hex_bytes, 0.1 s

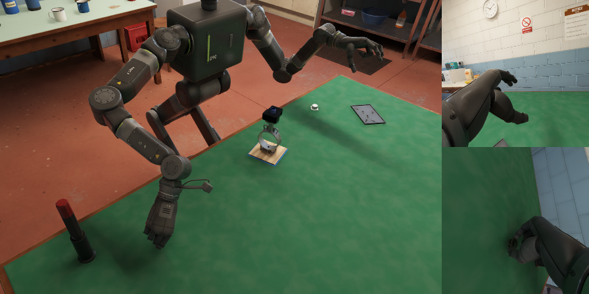R -177 813 554, -37 93 0, 3 1 -100, 9, tips 15 30 124, 15 65 125, 6 44 67, -10 42 60, -21 40 54. L 549 548 1148, 28 60 -75, -75 62 21, 80, tips 15 1 124, 24 -94 125, 6 -94 125, -10 -40 66, -21 -39 60. Base. Camera 835, 0 64 77, 100 0 0

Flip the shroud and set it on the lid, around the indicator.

7E78007C3800800800FFF8008008008008008008008008008008008008008008008008008008008008002A9800800800800800800800800800800800800800800800800800800
